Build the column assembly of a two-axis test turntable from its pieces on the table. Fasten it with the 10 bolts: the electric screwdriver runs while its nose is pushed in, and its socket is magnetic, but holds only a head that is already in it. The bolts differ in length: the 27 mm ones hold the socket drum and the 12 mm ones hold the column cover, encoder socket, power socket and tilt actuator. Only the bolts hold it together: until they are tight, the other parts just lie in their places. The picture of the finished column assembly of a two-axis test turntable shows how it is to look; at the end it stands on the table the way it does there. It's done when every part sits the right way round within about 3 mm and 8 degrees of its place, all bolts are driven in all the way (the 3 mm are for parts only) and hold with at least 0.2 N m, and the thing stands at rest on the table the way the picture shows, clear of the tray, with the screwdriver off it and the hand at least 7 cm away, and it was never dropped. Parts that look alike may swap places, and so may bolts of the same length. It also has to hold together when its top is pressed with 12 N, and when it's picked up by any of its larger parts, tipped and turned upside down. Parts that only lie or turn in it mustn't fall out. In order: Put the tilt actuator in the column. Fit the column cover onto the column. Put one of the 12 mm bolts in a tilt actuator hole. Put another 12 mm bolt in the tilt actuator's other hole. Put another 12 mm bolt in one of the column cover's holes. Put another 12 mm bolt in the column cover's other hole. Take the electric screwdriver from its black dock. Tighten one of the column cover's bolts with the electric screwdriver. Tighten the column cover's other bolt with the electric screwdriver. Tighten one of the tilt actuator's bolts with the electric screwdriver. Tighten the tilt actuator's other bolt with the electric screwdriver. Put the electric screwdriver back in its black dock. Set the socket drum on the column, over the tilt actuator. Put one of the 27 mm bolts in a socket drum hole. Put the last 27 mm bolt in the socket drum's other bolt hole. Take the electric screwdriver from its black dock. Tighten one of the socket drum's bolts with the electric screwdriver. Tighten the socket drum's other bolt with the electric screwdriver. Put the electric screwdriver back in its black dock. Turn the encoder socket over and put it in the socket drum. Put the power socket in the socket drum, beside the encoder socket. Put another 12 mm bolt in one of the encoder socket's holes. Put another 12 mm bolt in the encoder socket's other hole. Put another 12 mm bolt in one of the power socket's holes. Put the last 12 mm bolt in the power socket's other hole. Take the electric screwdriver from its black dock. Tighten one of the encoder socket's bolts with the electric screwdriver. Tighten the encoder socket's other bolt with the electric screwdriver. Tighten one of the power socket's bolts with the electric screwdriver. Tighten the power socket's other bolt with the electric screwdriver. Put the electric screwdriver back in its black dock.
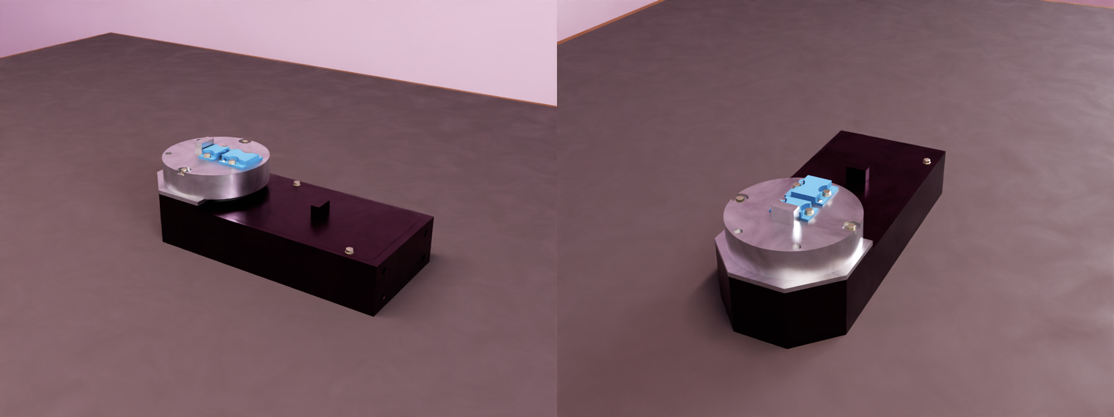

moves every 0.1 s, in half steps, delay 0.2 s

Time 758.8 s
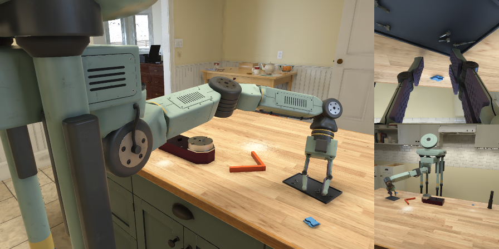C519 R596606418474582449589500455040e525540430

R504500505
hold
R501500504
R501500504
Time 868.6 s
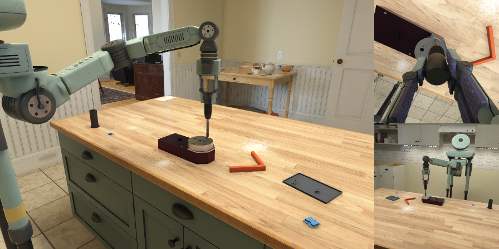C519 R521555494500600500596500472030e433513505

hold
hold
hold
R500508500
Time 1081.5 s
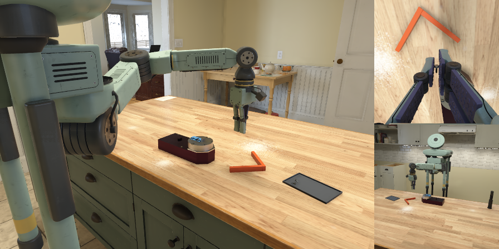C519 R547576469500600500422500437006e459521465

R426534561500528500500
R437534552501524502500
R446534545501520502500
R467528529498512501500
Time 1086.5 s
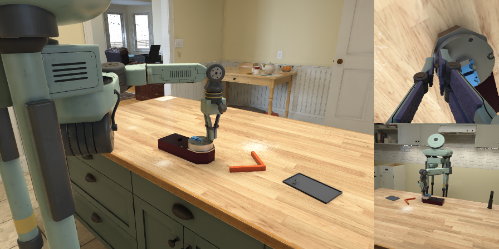C519 R525590488500600500407500463006e437531468

R500502500500500500506
hold
R500500500
hold
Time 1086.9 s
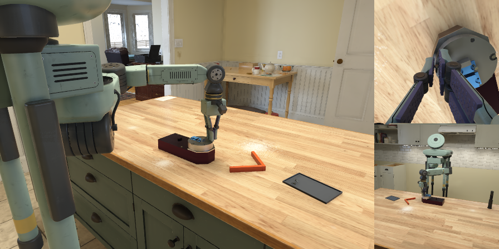C519 R525591488500600500407500463009e437531468

R500498500
R500494500
R500488500500498500500
R500486500
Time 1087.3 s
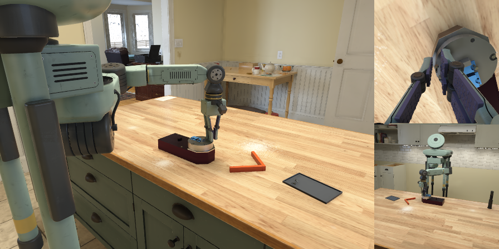C519 R525591488500600500407500463012e437531468

R500490500500482500500
R503496500500446500500
R504500502500418500500
R505500503500406500500
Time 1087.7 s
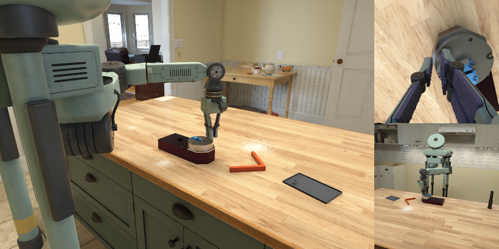C519 R525589488500600501409500458012e437530467

R504500505500404500500
R501500504500404500500
R499500506502404499500
R499498506502404499500
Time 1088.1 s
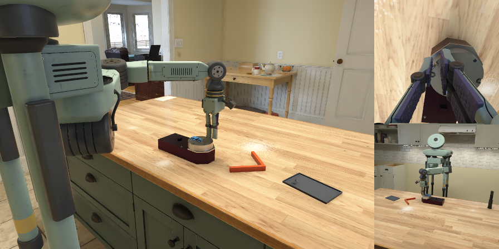C519 R526589489500600500452500412012e439527467

R498500504500406500500
R499500506500404500500
R498500504500404500500
R497500505500404500500
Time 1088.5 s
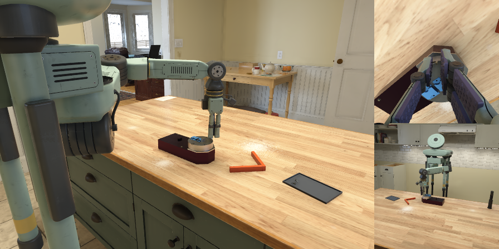C519 R526589490500600500528501404012e439523466

R495502504500406500500
R497500502500406500500
R494500502500406500500
R494498502502404499500
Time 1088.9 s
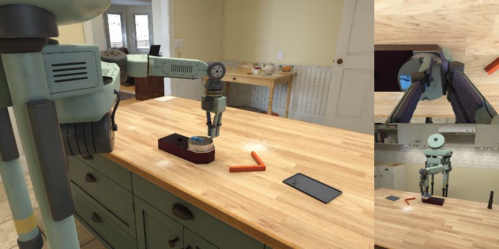C519 R526589491499600500583500444012e439520465

R496498501502404499500
R494500499500406500500e498488494
R496502498504422502500e497504500
R499506498514458504500e501506502
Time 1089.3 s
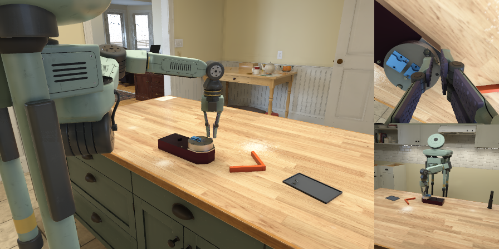C519 R524589491500600501600500502012e439516464

R502508496525488509500e510496500
R503508495530500512500e516494500
R502504496533500512500e518500501
R502500496534500514500e522504503
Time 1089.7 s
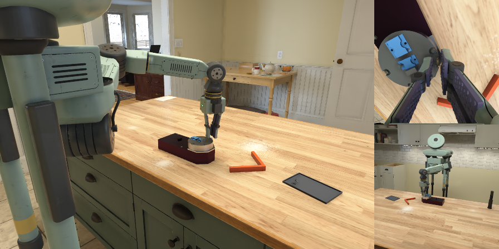C519 R524590490495599512593500537012e440516464

R503500495535502516500e528502501
R503500495535500516500e536496500
R501502494534500514500e537504502
R502498496534500514500e537506502
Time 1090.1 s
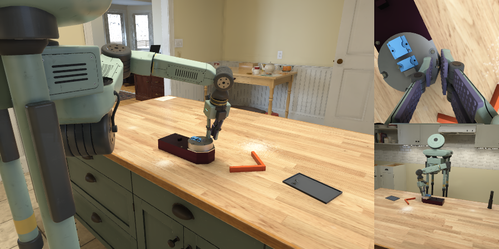C519 R525590489485592536593500537012e446516464

R502502496534500514500
R503502495534500514500
R501502494534500514500
R501500494534500514500
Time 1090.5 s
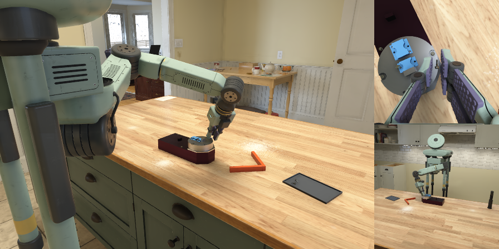C519 R525590489478581555593500537012e452517464

R502502496534500514500
R502502496534500514500
R502504496534500514500
R502504496534500514500
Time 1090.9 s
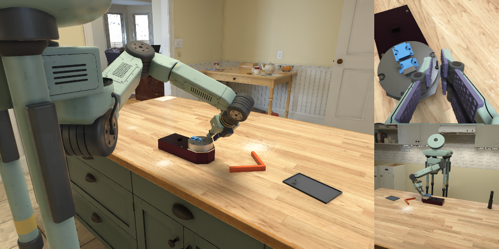C519 R525591488471562573593500537012e463516462

R502504496534500514500
R502504496534500514500
R502504496531500514500e558516483
R500504497526500510500e554502478
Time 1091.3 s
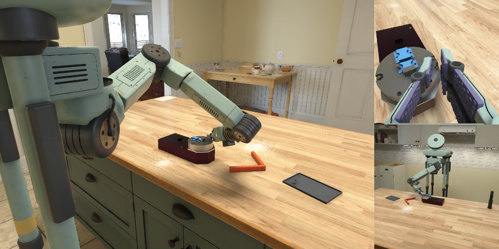C519 R526592487465536587593500537012e478520460

R500502497518500506500e541494481
hold
R500500500
hold
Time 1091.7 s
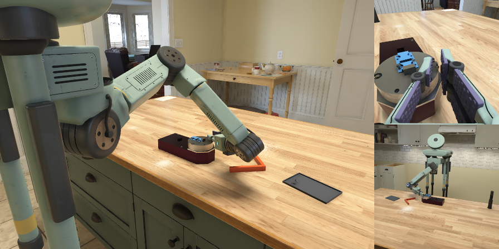C519 R526592486464520591593500537012e486520456

hold
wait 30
R500502500
R501504502
R501504502
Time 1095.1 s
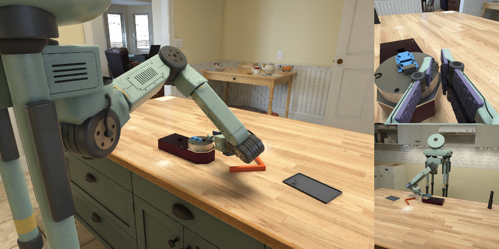C519 R526592486464519591593500537012e486520456

hold
R500500500500500500488
R500500500
hold
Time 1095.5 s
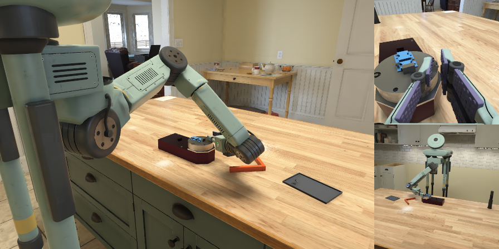C519 R526593487463519591593500537012e486520456

hold
hold
hold
hold
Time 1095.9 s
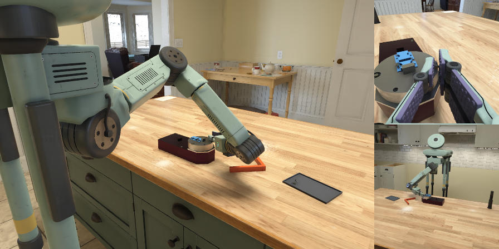C519 R526593487463519591593500537006e486520456

hold
hold
hold
hold
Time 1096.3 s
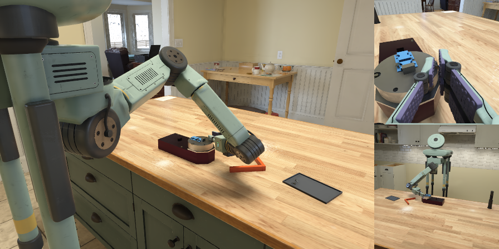C519 R526593487463519591593500537006e486520456

hold
hold
hold
hold
